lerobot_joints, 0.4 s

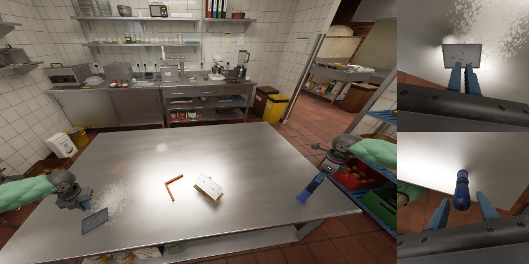R joints 75 101 -92 119 84 -74 -12, 472 -663 975, -1 0 -100, 51 -86 0, 52. L joints 91 83 -120 124 73 -66 58, 522 485 868, 0 0 -100, 23 -97 0, 8. Torso joints 758. Camera 144 -12 1534, 81 -10 -58, -13 -99 0
{"right_j1.pos": 75.0, "right_j2.pos": 101.3, "right_j3.pos": -91.6, "right_j4.pos": 119.0, "right_j5.pos": 84.5, "right_j6.pos": -74.4, "right_j7.pos": -12.4, "right_grip.pos": 48, "left_j1.pos": 91.1, "left_j2.pos": 83.0, "left_j3.pos": -120.1, "left_j4.pos": 123.6, "left_j5.pos": 73.0, "left_j6.pos": -65.7, "left_j7.pos": 57.6, "left_grip.pos": 8, "t1.pos": 757.6}

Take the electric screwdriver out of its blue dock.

{"right_j1.pos": 72.3, "right_j2.pos": 99.9, "right_j3.pos": -93.8, "right_j4.pos": 117.8, "right_j5.pos": 82.4, "right_j6.pos": -69.8, "right_j7.pos": -11.6, "right_grip.pos": 48, "left_j1.pos": 91.1, "left_j2.pos": 83.0, "left_j3.pos": -120.1, "left_j4.pos": 123.7, "left_j5.pos": 72.9, "left_j6.pos": -65.7, "left_j7.pos": 57.6, "left_grip.pos": 8, "t1.pos": 757.7}
